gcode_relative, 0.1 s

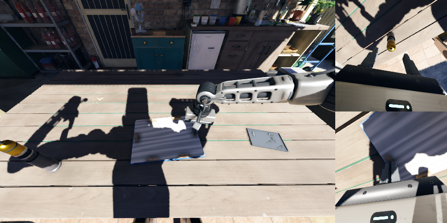R 419 -123 42, 0 0 -100, 15 99 0, 5. L 257 460 241, -1 0 -100, -69 -72 0, 68. Base. Head 1 47. Camera 120 1 482, 68 1 -73, 2 -100 0

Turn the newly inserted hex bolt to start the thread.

T1 G91 G1 X0.0 Y-0.2 Z-0.5 A0.0 B0.0 C-7.0 S0.0
